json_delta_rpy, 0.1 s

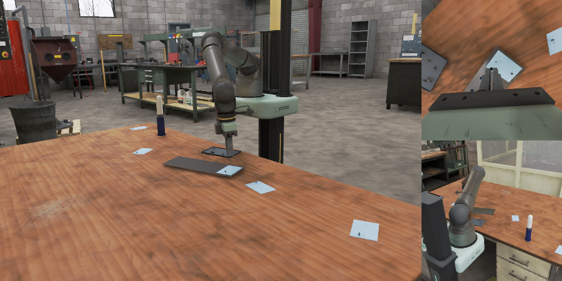R 527 415 826, -6 3 -100, 48 88 0, 5. Base. Camera 1327 1376 1209, -58 -78 -26, -80 60 -3

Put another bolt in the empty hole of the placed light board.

{"arm": {"position": {"x": 1.5, "y": 3.5, "z": -5.2}, "rotation": {"roll": 0.0, "pitch": 0.1, "yaw": 2.7}, "grip": 0.04}}
